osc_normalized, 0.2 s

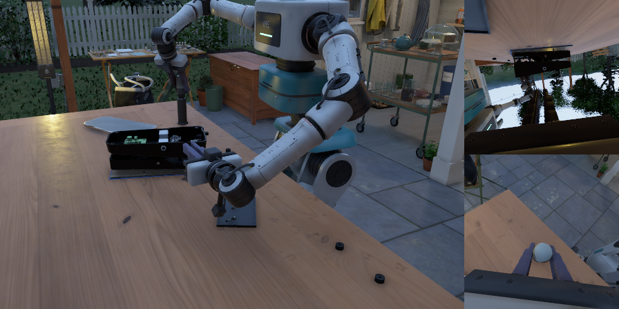R 352 -406 909, -33 -36 -87, -72 69 -1, 37. L 462 266 906, 17 -98 0, 98 17 0, 10. Base. Camera 646 1205 1282, -28 -88 -38, -95 30 0

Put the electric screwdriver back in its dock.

[0.000, -0.001, 0.004, -0.003, 0.005, 0.001, -0.20, 0.000, 0.000, 0.000, 0.000, 0.000, 0.000, 0.85, 0.000, 0.000, 0.000]
